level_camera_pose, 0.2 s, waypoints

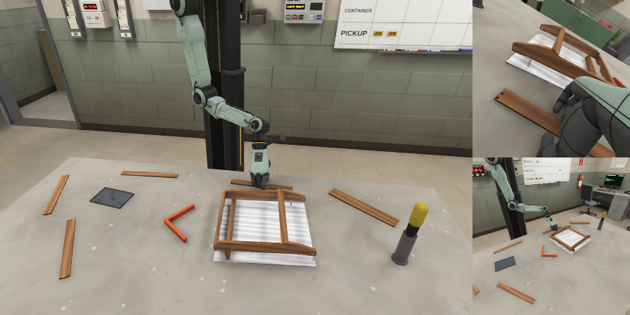R 118 768 1000, 14 99 0, -22 4 -97, 27, tips 22 24 129, 22 88 130, 8 52 90, -14 49 80. Base. Camera 768, -1 53 85, 100 1 0
R529692500514599500478504403027t500500500i500500500m500500500r500500500 B500500500

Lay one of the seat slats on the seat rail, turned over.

R530692500515599500478504402027
